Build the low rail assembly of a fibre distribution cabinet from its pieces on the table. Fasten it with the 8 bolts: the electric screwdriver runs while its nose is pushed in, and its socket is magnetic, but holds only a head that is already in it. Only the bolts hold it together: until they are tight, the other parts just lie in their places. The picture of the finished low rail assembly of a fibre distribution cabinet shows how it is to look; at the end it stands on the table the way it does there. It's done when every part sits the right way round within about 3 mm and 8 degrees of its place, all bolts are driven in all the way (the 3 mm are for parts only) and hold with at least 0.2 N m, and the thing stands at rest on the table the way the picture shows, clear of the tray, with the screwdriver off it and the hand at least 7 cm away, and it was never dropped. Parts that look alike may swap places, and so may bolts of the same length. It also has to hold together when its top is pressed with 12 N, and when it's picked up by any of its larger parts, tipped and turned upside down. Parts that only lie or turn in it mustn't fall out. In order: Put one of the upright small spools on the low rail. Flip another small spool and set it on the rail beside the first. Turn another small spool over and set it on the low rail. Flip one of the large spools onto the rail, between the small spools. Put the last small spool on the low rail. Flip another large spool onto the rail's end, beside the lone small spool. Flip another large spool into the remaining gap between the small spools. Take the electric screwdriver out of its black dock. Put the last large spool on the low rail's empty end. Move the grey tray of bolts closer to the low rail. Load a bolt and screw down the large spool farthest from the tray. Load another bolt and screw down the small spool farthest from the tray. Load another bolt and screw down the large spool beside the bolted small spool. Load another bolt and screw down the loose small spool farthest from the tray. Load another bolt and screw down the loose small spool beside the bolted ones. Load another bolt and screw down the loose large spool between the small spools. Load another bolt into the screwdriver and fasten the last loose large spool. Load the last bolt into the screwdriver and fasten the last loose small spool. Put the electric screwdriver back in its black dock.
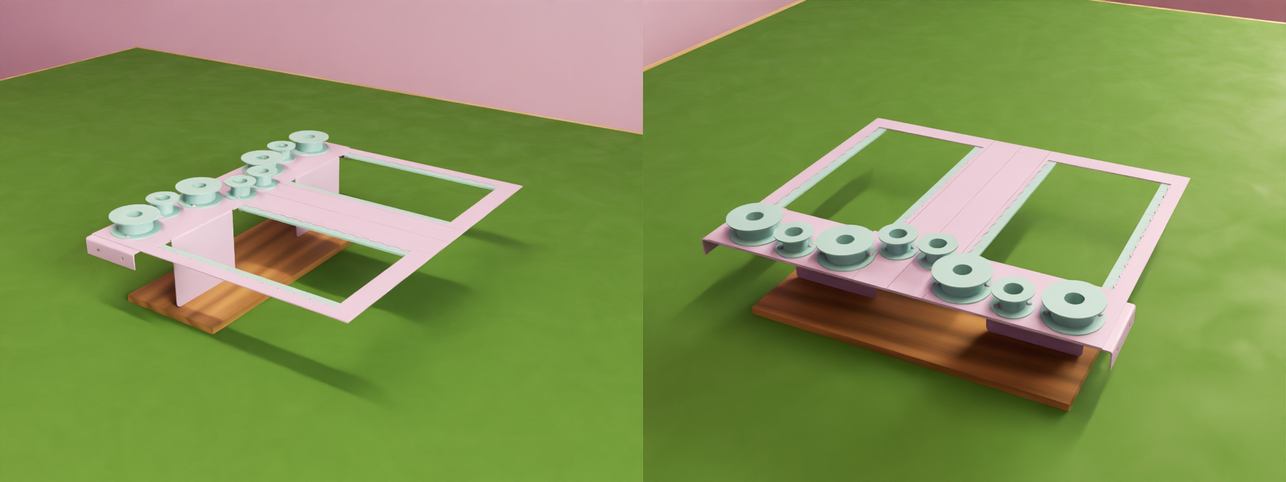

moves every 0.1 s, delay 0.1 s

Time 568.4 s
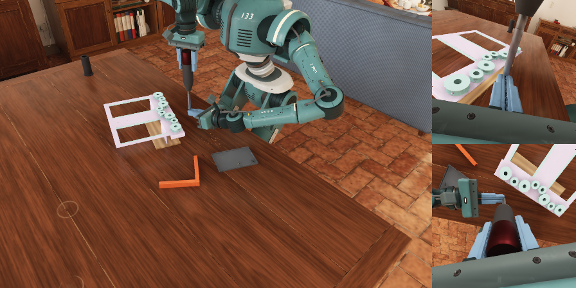C540 R477629503501600500409501541038e444579570 L477672503425523562564500577001e589633460

R500498500500502500500
hold
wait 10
R500497500
hold
R501498500500500501500
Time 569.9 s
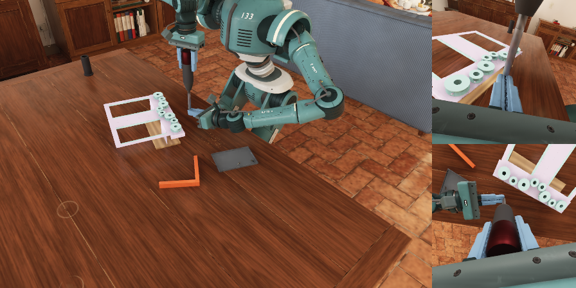C540 R477628503501600500411501545038e444579570 L478671503425523562564500577001e589633460

hold
R500498500
hold
hold
hold
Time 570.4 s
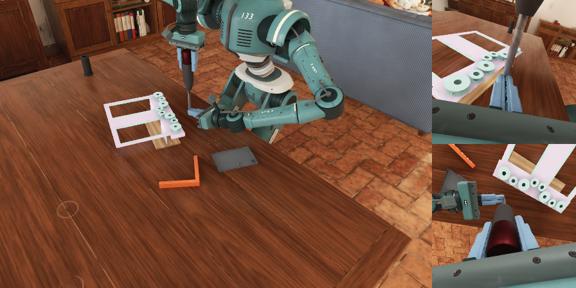C540 R477628503500600500410500545038e444579570 L478671503425523562564500577001e589633460

hold
hold
hold
L500501500500500500516
hold
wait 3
